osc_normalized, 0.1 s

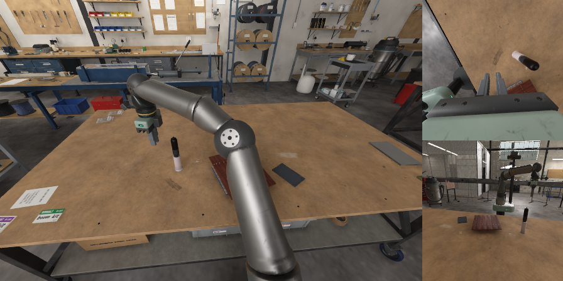R 559 324 1068, 0 0 -100, 97 -25 0, 13. Base. Camera 19 142 1456, 80 -7 -60, -9 -100 0

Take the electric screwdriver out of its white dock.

[0.053, -0.014, -0.011, 0.042, -0.004, -0.093, 0.03, 0.000, 0.000, 0.000]
